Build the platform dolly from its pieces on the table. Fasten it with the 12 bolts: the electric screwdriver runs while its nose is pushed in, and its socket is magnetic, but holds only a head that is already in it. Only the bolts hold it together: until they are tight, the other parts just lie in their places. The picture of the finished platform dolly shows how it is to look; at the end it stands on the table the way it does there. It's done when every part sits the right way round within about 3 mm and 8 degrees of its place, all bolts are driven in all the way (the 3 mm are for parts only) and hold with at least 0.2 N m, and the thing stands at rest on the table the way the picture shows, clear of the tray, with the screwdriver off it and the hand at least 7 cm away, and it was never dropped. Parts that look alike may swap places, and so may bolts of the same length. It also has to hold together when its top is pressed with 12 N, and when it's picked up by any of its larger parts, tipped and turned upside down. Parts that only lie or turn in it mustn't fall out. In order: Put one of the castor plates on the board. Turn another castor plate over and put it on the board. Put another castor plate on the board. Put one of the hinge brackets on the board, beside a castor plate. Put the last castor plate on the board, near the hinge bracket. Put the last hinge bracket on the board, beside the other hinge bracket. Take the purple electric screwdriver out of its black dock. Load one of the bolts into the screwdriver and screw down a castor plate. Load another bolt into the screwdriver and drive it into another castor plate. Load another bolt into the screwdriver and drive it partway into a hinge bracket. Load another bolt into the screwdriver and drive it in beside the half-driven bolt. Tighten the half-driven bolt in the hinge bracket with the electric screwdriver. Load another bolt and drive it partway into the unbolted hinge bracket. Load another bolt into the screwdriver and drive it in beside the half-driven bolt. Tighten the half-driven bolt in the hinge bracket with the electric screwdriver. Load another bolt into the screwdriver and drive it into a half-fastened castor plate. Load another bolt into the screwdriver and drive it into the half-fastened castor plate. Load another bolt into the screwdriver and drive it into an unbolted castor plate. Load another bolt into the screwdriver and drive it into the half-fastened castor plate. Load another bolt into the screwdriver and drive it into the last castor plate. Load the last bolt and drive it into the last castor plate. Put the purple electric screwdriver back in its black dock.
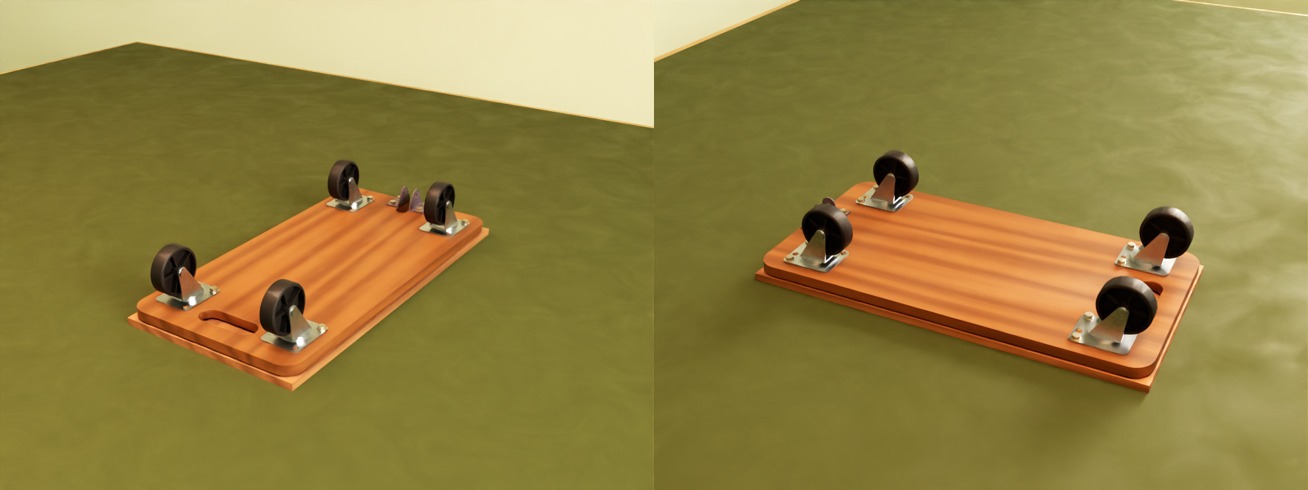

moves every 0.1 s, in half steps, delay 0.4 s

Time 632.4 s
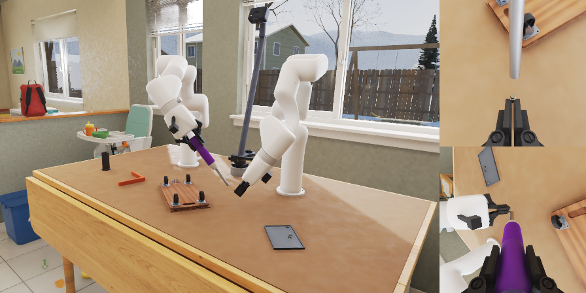C513 R480562535560578484424563519031e451495650 L519605526445582514524500597002e584484587

hold
L500498500
hold
hold
hold
hold
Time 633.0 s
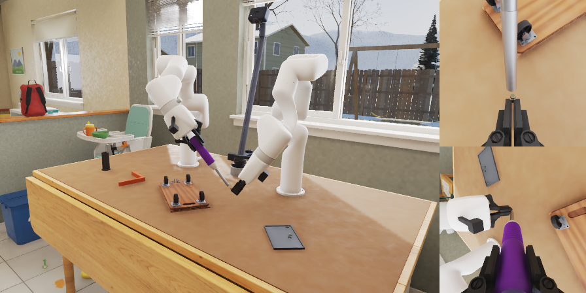C513 R480562535560578484424563519031e451495650 L517603527445582514525501597002e585484589

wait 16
L499498499
L494494500
L492490503
L493488505
L494490503
L494492500
L494494500
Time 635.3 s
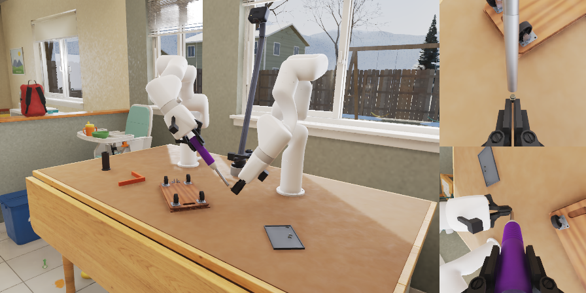C513 R480562535560578484424563519031e451495650 L516602527445582514525501597002e585484590

L496494499
hold
hold
hold
hold
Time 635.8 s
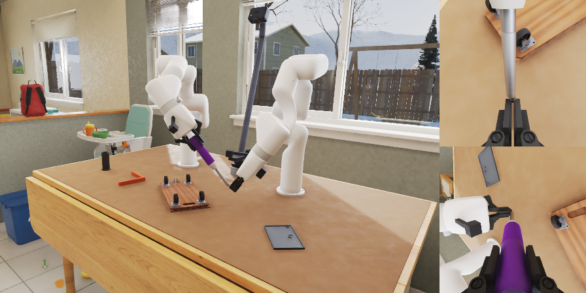C513 R480562535560578484424563519031e451495650 L515600527445582514525501597002e586484591

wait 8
L499498499
L496500496
L494502492
R504502501500500497500
R504500501499498499500 L497500497
R504498501492490500500 L499498499
R504498501485478502500 L500496500
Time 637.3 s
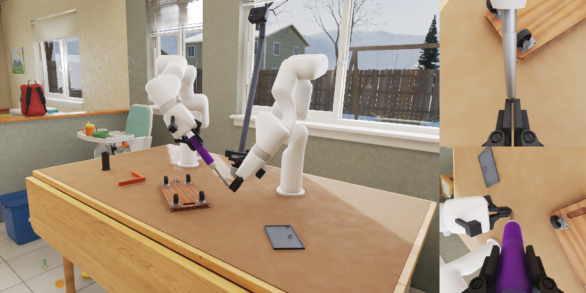C513 R480562535560578483424562519031e451495650 L514600527445582514525501597002e585484590

R504500501472462504500
R504502501461448508500
R504502501452438511500
R504502501445430513500
R504502501445430513500
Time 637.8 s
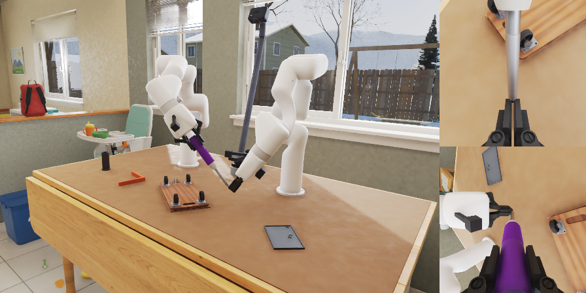C513 R480562535561578483421561499031e451495651 L514600526445582514525501597002e585484590

R503502503452438511500
R503500503462450509500
R503500503475466504500
R503500503487482502500
hold
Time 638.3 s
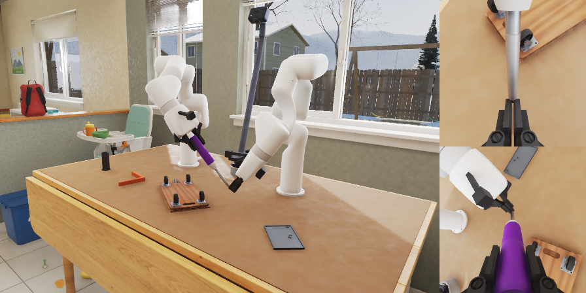C513 R480562535561577482437534430031e449495651 L514600526445582514525500597002e585484590

R503500500
hold
hold
hold
hold
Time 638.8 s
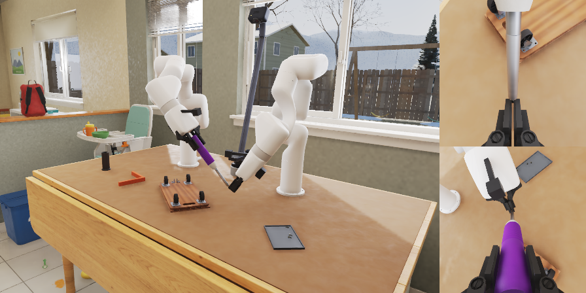C513 R480562536561577482448523418031e449495651 L514600526445582514525500597002e585484590

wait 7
R501502501503502497500
R501502501511512494500 L500496500
R503502500522526493500 L501496501
R503502500536542490500 L500496500
R501504499546556488500 L499498499
R500504500553566486500 L497500497
R501502501559572486500 L497500500
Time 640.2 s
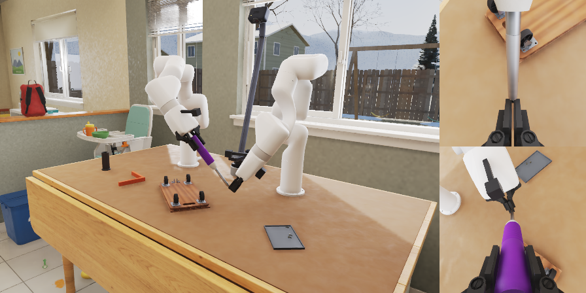C513 R480562536562576482444528422031e449495651 L514600527445582514525501597002e585484590

R501500501556568486500
R501500501547558486500
R503502500536544490500
R504502501522526493500 L500498497
R504502501511510497500
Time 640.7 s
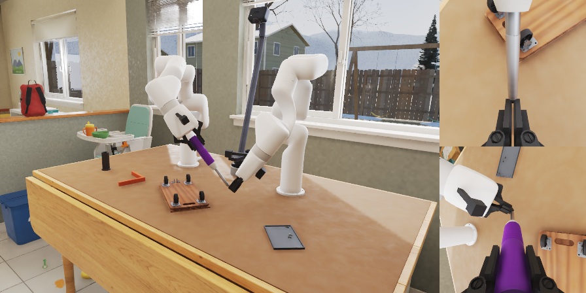C513 R480562535561577482421558483031e450495651 L514600527445582514525501597002e585484590

hold
hold
hold
hold
hold
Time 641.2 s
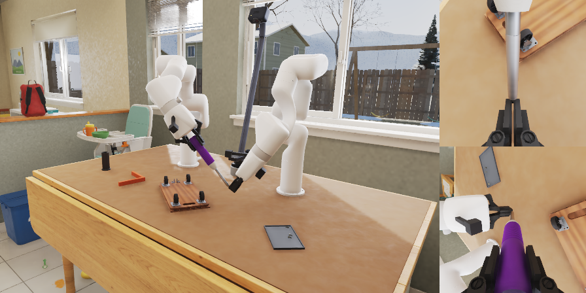C513 R480562535560578483424563519031e451495651 L514600526445582514525500597002e585484590

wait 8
R501502501497494500500 L500496500
R501500501489484501500
R501500501476468505500 L500496500
R503500500465452509500 L500496497
R503500500454440512500 L497498497
R501502501447432514500 L494500497
R503502503447432514500
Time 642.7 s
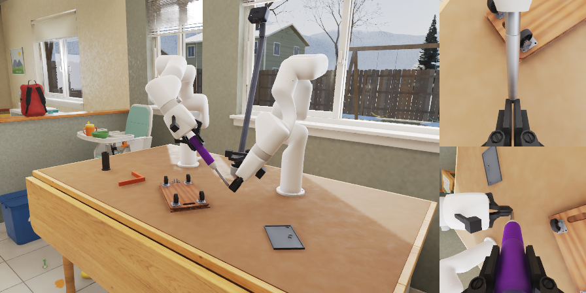C513 R480562535561577482422562502031e450495651 L515600527445582514525501597002e585484590

R504500501450434511500 L497498500
R503502500461446508500e501504496 L500498500
R504502501471462506500 L500498500
R506500500483478504500 L501496499
hold
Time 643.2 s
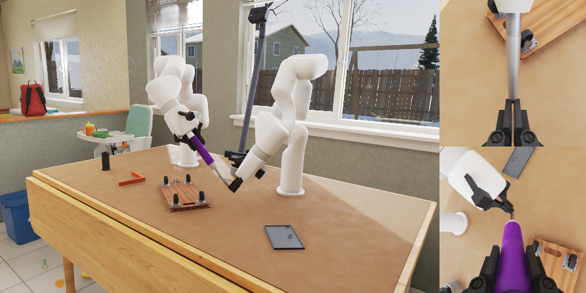C513 R480562535561577482435536433031e449495651 L514600526445582514525500597002e585484589

R500500500 L499498499
hold
hold
hold
hold
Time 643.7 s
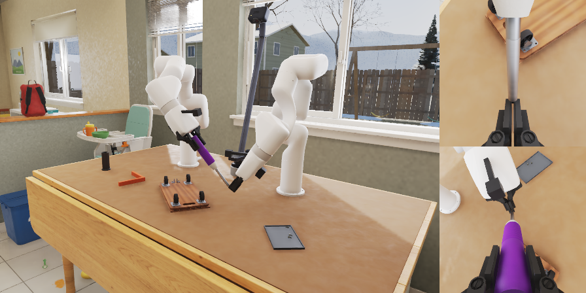C513 R480562535562576482448523418031e449495651 L514600526445582514525501597002e585484590

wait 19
L500500500501500501506
hold
L500500500
hold
R499498499499500499500 L501502501
L511512499
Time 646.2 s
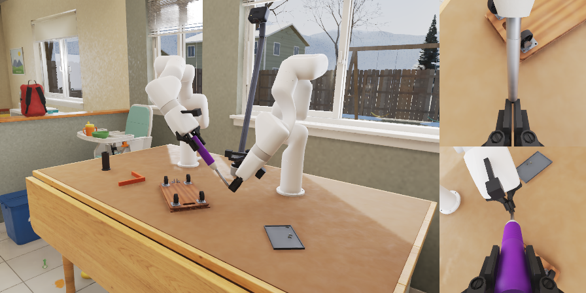C513 R481562536562577483448523418031e449495651 L514600526444582514525500597009e585484589

L522528496500498500505
R499492501500508503500 L536538487500494497500
R499486504503516508500 L544536475498488496500
R503478508505526513500 L548516462498472490500
R502480513509536517500 L547490457499458483500
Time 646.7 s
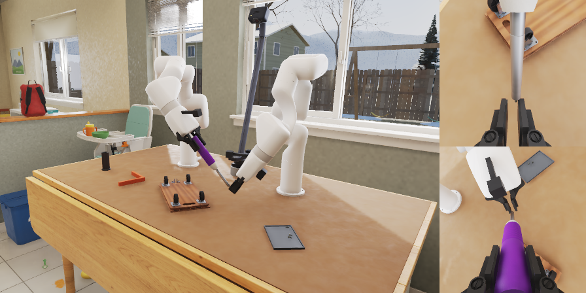C513 R481563536562577483449523417031e449495651 L516603526444582514524500597017e584484588

R504478514512544519500 L546478450499450480500
R504478514514546521500 L546484450500448479500
R504484514515546519500 L547490448502446477500
R504488514517544520500 L543494447505446480500
R504490514518546519500 L543500444508446480500
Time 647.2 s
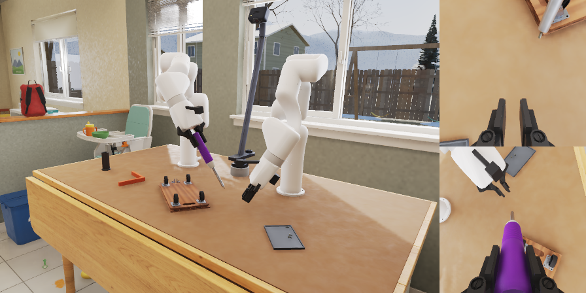C513 R481558538545585474425520437031e454490659 L529605515452588498496500600017e585484590

R508488515519544517500 L541500443510446480500
R504490517522544515500 L542500441512446481500
R506494517523544513500 L544500445510448482500
R506494517525544512500 L546506447513446485500
R508494518523540510500 L546508447515446487500
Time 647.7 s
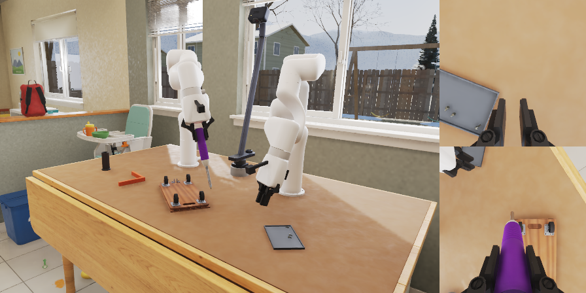C513 R482555542517596476403511477031e458489662 L541604500475596485447499585017e581484588

R502506515520536508500 L546516450518448486500
R505524513517528505500 L540520453518450489500
R505542507511516502500 L535528459515456492500
R503550503504506501500 L527534468513466495500
R500544500 L515536484507482498500
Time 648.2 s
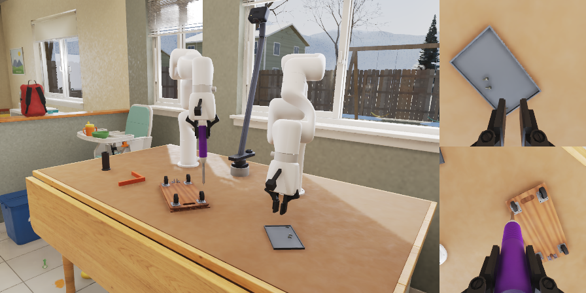C513 R484555547501600494401502517031e461493655 L553605486495599491413500549017e579485574

R499536501 L507534495501494499500
R499518501 L500522500
R499506501 L499510501
L499500499
hold
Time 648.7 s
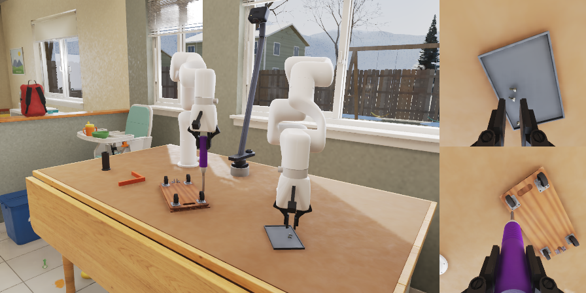C513 R485567548499600499403500524031e462494653 L559614479500600500403500525017e579489559

hold
hold
hold
hold
hold
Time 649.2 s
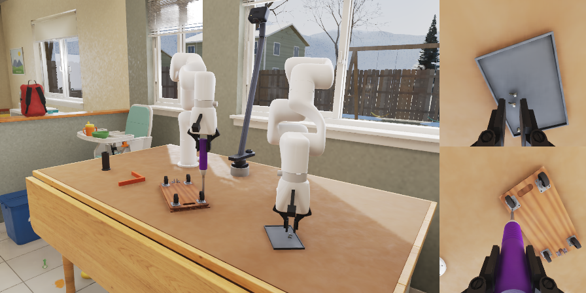C513 R484568548499600499403500524031e462494653 L559616479500600499403500526017e579489558

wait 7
R500502497
R498510496
R500514497
R501512499
R500508500
R500506500
R499504499
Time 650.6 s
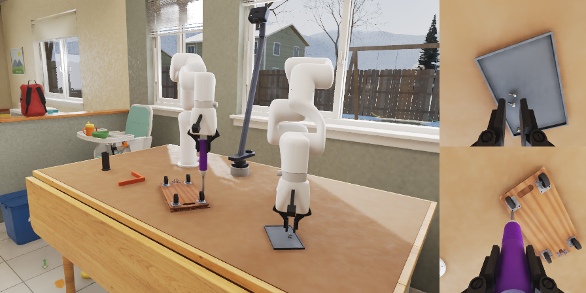C513 R484569547499600499403500524031e462495652 L559616479500600499403500526017e579489558

hold
hold
hold
hold
hold
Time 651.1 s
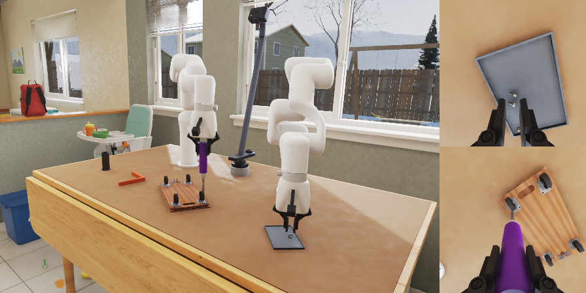C513 R484571547499600499403500524031e462495651 L559616479500600499403500526017e579489558

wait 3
R499500501
R499498501
R499498501
hold
R499494501
R499496501
R499498499
R500502497
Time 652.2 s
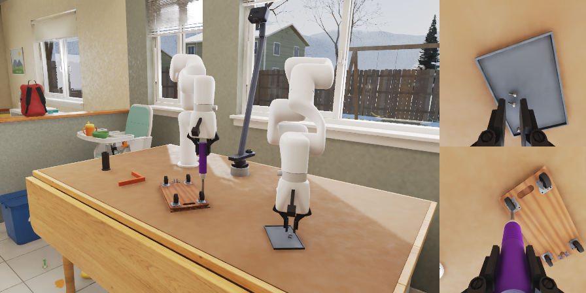C513 R484571547499600499403500524031e462495652 L559616479500600499403500526017e579489558

hold
R501502499
R503502500
hold
R503500503
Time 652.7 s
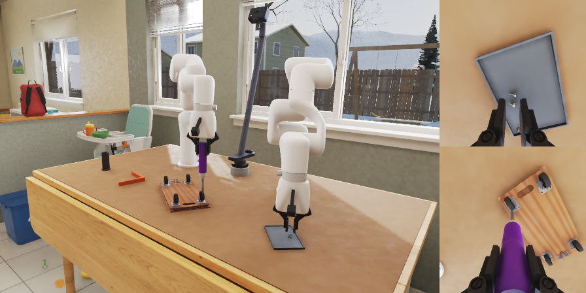C513 R484571547499600499403500524031e462495651 L559616479500600499403500526017e579489558

R500500503
hold
R500498497
hold
hold
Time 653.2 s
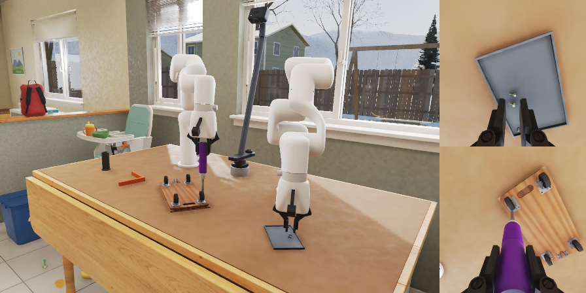C513 R484571548499600499403499525031e462495652 L559616479500600499403500526017e579489558

hold
hold
Re489498501
hold
hold
hold
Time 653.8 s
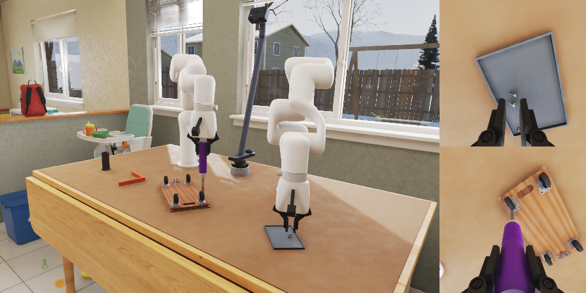C513 R484571547499600499403499524031e462495652 L559616479500600499403500526017e579489558

hold
hold
hold
R500498500
hold
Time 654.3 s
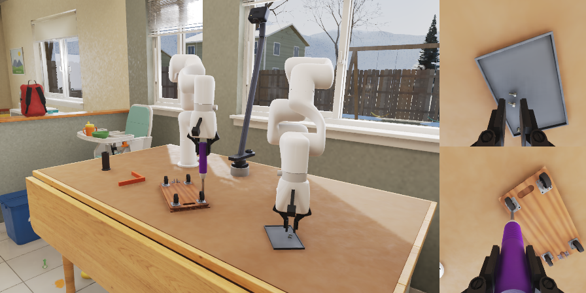C513 R484571547499600499403500524031e461495651 L559616479500600499403500526017e579489558

hold
R500500500
R499500499
R499500499
R499500499
R499500499
R497502500
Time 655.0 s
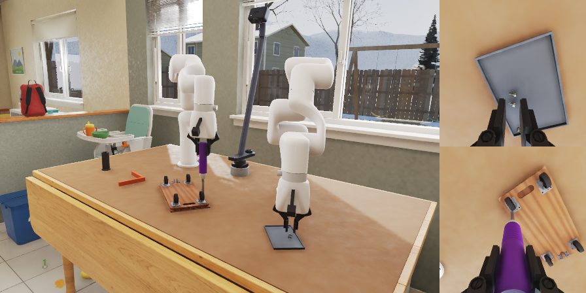C513 R484572547499600499403500524031e461495651 L559616479500600499403500526017e579489558

hold
R499500501
R500500503
R503502503
hold
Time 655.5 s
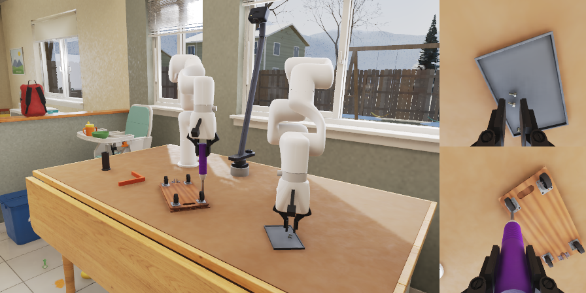C513 R484572547500600499403500524031e461495651 L559616479500600499403500526017e579489558

R501502499
hold
hold
hold
hold
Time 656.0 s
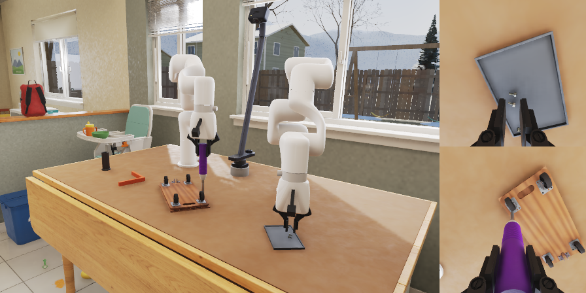C513 R484572547499600499403500524031e461495651 L559616479500600499403500526017e579489558

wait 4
Re490500499
hold
hold
hold
R500500500
hold
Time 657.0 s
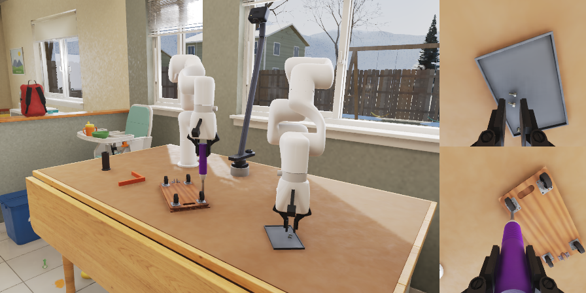C513 R484572547499600499403499524031e460495651 L559616479500600499403500526017e579489558

R499502501
R499504501
R499506501
R499508501
R500508503
R500508503
R500510503
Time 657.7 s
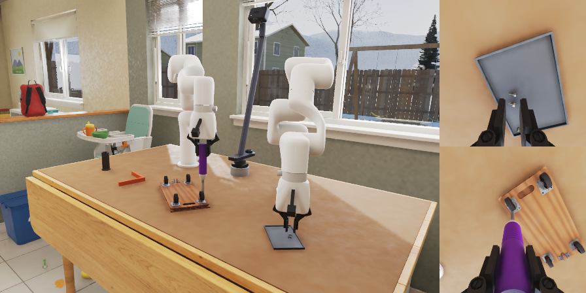C513 R484572547500600499403500524031e460495651 L559616479500600499403500526017e579489558

hold
R499508501
hold
hold
hold
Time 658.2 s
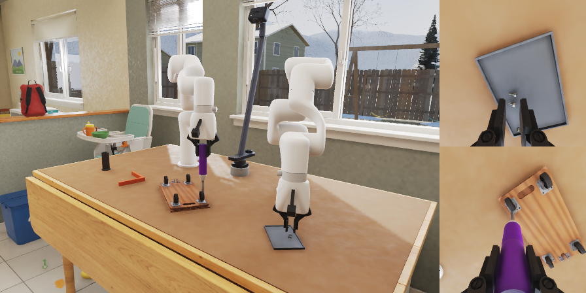C513 R484573548500600498403500524031e460495652 L559616479500600499403500526017e579489558

R499510501
hold
hold
R500510503
hold
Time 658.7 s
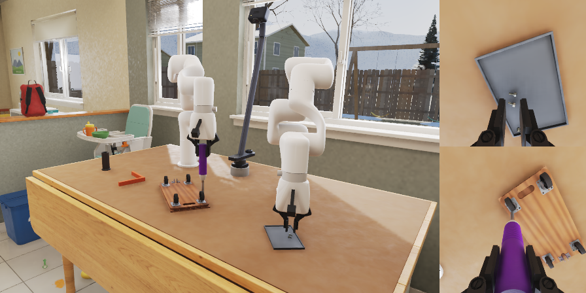C513 R484573548500600498403500524031e459495652 L559616479500600499403500526017e579489558

R499510501
R499510501 L498502496
L495512485500504500500e508508480
L495518476500506500500
R499510501 L496520480501504501500
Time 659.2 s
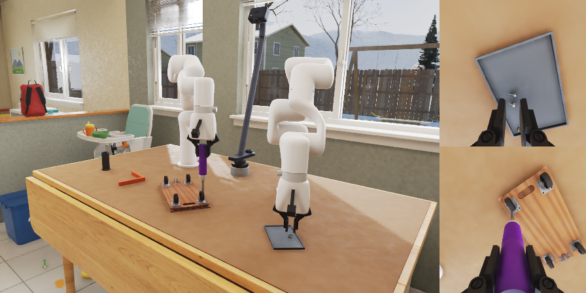C513 R484573548500600498403500524031e459495652 L559616479500600499403500526017e579489558

L496512486499504501500
L498510496500502500500
R499512501 L499506499
L497506500
hold
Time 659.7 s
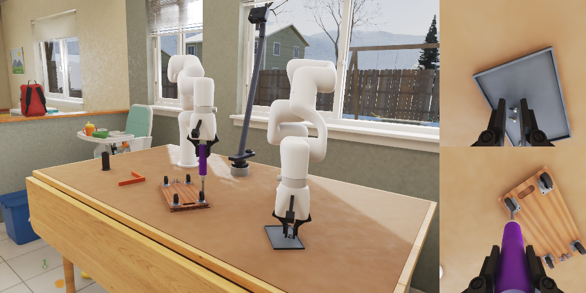C513 R484573548500600498403500524031e459495652 L558619475500600500404500529017e580492552

L499506501
hold
hold
L500500500
R500512503
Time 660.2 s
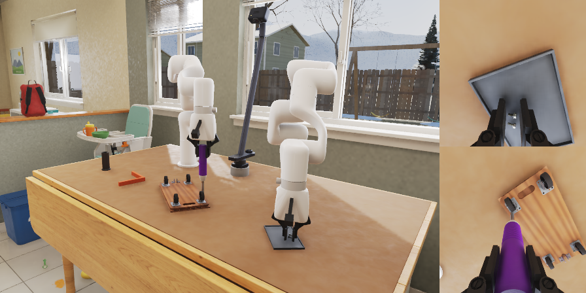C513 R484574548500600498403500524031e459495651 L558621475500600499404500529017e580492551

hold
hold
R499510501
hold
hold
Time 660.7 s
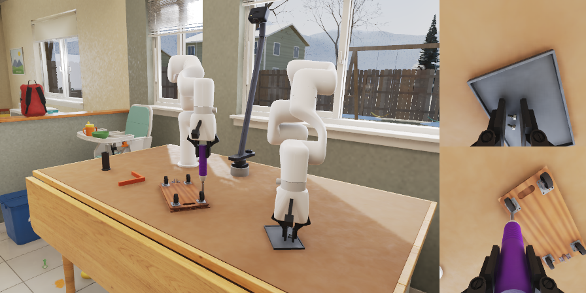C513 R484574548500600498403500524031e459495651 L558621475500600500404500529017e580492551

hold
hold
hold
hold
R499512501
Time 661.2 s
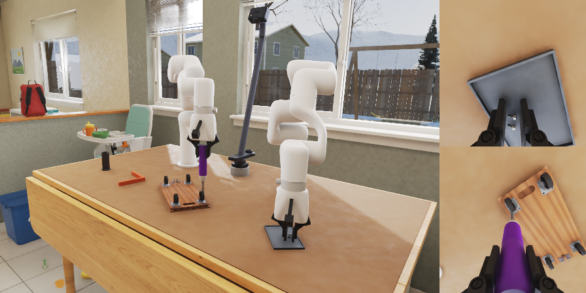C513 R484574548500600498403500524031e460495651 L558621475500600500404500529017e580492551

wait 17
L500500500500500500492
hold
hold
hold
hold
hold
hold
hold
hold
L500500500500500500497
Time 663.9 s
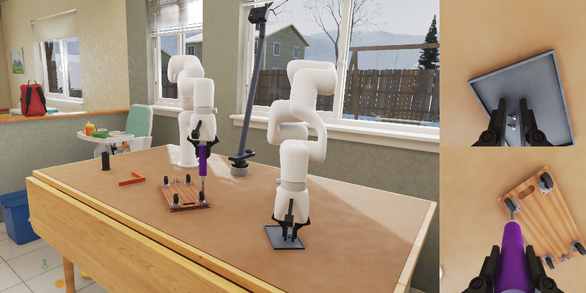C513 R484574548500600498403500524031e460495651 L558621475500600500404500529011e580492551

hold
hold
hold
hold
L500490500
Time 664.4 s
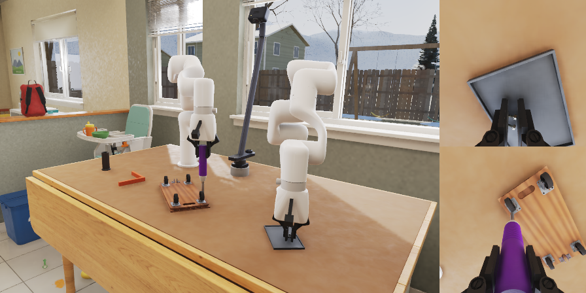C513 R484574548500600498403500524031e460495651 L558621475500600500404500529010e580492551

L500478500
L491474510500496500500
L477480525500490500500
L458490543500484500500
L446500556500478500500
L437506567500474500500
L437506570500472500500
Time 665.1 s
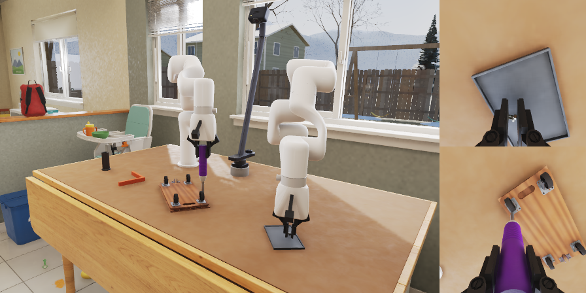C513 R484574548500600498403500524031e460495651 L556617476500600499404500527010e579490555

L438502568500472500500
L439504564500474500500
L456508546500482500500
L473514530501490499500
L487518515501494501500
